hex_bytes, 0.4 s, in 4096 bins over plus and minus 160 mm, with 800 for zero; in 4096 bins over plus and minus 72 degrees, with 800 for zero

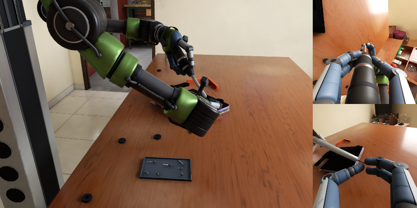R 164 361 770, 54 34 77, 78 15 -61, 0, tips 0 -9 129, 12 8 130, -12 8 130. L 102 263 844, 47 68 -56, 43 -74 -53, 20, tips 0 20 144, 12 -16 146, -12 -17 146. Base. Camera 511, -1 42 91, 100 2 0

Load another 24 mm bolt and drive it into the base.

8018087BC800800800F0A8007DF80180082380080081F8018158027BA800800800F5D80080080080080E7F3800800800800800800
